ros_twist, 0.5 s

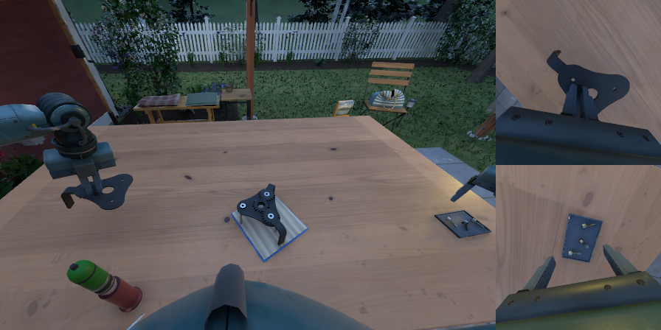R 354 -694 77, 0 0 -100, -86 -51 0, 90. L 453 371 155, -5 25 -97, 59 -78 -23, 8. Base. Head -5 41. Camera 114 -7 503, 75 -6 -66, -8 -100 0

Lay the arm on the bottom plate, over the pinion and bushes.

right_twist: {linear: {x: 0.000, y: 0.000, z: 0.000}, angular: {x: 0.00, y: 0.00, z: 0.00}}
right_gripper: {position: 0.090}
left_twist: {linear: {x: -0.023, y: -0.215, z: 0.023}, angular: {x: -0.15, y: -0.01, z: -0.08}}
left_gripper: {position: 0.000}
cmd_vel: {linear: {x: 0.000, y: 0.000}, angular: {z: 0.000}}
head: {pan: 0.00, tilt: 0.00}
